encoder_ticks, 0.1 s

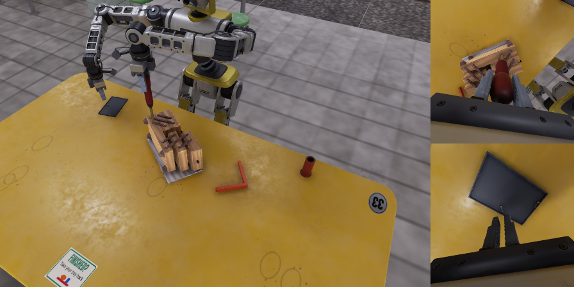R joints 62 83 -83 110 -101 72 -119, 351 -406 66, 0 0 -100, 55 84 0, 10. L joints 111 11 -90 79 -70 96 -1, 446 -6 333, 1 -2 -100, -94 -34 -1, 34. Torso joints 399. Base. Camera 1148 668 1008, -60 -32 -73, -47 88 0
2753,2994,1105,3295,903,2862,696,10,3310,2170,1021,2946,1247,3139,2040,34,399,0,0,2048

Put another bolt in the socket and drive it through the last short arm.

2753,2993,1106,3294,903,2862,696,10,3307,2171,1019,2948,1245,3137,2040,0,398,0,0,2048
